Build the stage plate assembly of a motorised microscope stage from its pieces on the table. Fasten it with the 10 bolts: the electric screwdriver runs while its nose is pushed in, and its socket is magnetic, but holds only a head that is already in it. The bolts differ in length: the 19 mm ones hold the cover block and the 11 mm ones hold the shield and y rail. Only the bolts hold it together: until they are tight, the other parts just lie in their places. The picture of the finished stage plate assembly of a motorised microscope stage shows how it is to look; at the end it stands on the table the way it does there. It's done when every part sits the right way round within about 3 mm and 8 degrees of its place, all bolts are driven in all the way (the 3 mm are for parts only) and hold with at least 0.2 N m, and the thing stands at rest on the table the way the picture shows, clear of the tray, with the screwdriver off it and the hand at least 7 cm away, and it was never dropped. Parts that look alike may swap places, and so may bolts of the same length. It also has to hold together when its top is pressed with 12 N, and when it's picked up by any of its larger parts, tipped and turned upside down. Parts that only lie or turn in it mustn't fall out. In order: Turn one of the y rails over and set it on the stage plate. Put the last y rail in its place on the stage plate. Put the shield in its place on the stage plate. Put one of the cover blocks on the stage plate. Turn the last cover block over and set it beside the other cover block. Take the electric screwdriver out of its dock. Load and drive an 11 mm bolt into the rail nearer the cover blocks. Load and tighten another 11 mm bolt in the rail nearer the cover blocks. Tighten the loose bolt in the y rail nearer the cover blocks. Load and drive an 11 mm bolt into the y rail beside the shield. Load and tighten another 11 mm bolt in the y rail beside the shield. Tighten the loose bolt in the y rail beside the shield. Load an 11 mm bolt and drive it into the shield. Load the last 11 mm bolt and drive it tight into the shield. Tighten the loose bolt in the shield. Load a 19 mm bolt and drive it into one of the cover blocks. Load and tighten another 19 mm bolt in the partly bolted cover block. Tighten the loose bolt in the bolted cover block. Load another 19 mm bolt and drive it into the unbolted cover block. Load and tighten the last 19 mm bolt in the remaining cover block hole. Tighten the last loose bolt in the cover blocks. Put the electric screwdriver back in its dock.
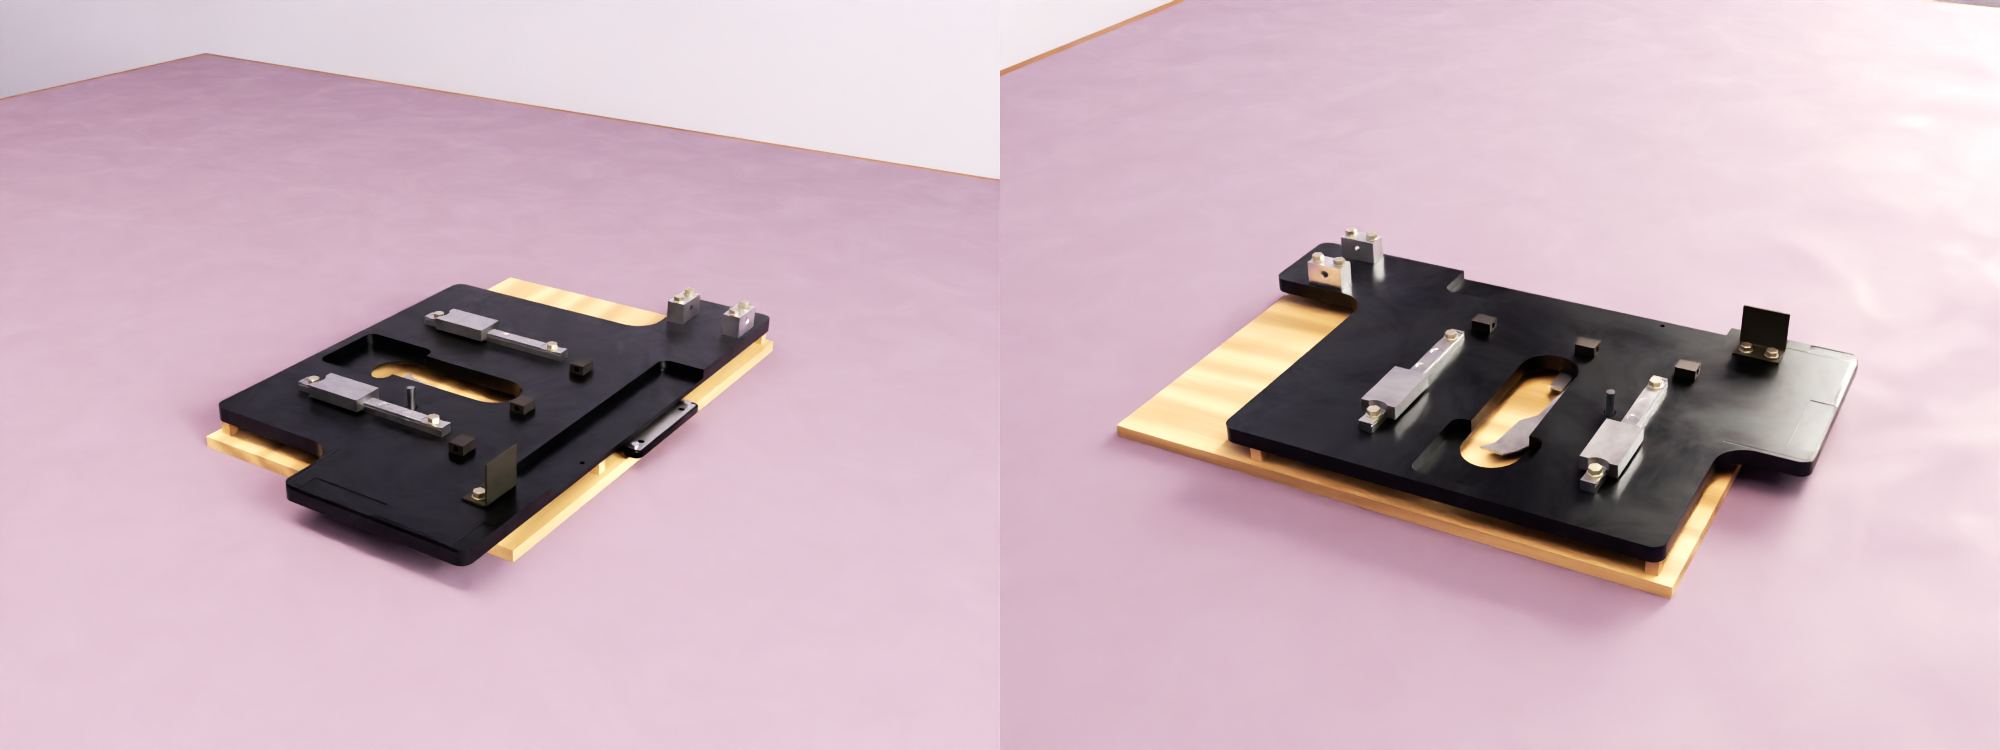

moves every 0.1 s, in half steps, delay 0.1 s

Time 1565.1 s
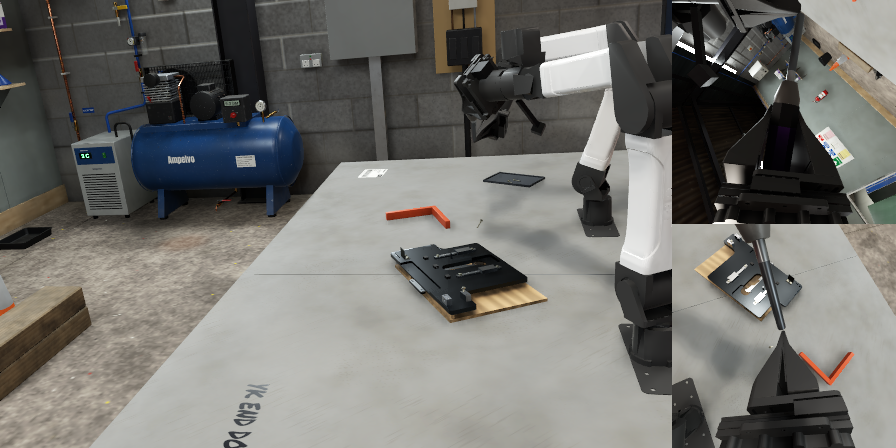C519 R567580605449566445417478551000 L564552584450508586438567458030

hold
hold
hold
hold
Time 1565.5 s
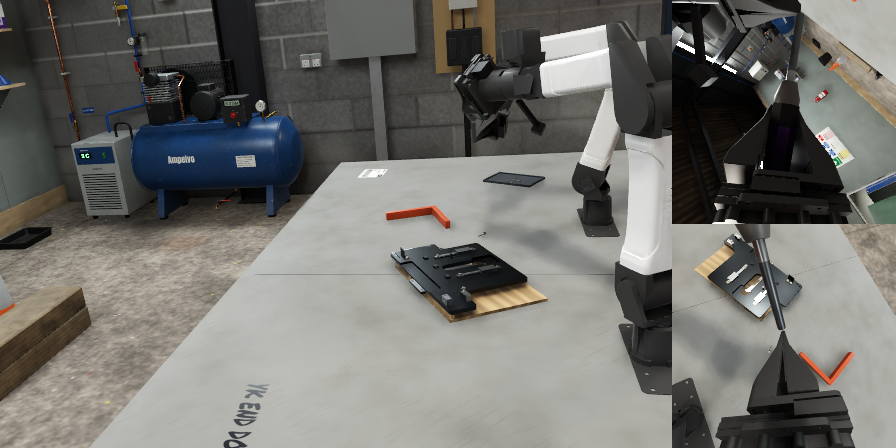C519 R567580605449566445417478551000 L564552584450508586438567458030

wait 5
L507440504
R496498501501500502500 L504432501520502504500
R500500500500500500500 L500500500500500500500
hold
hold
hold
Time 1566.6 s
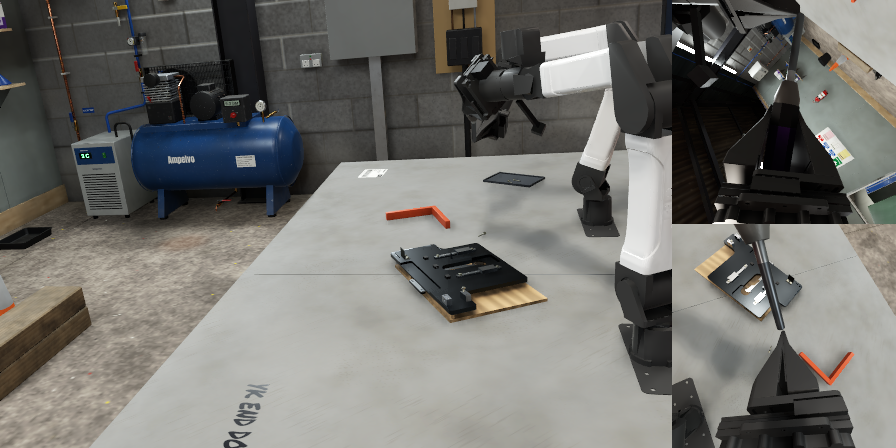C519 R567580605448566445417478551000 L564553584450509586439566457030

hold
hold
hold
hold
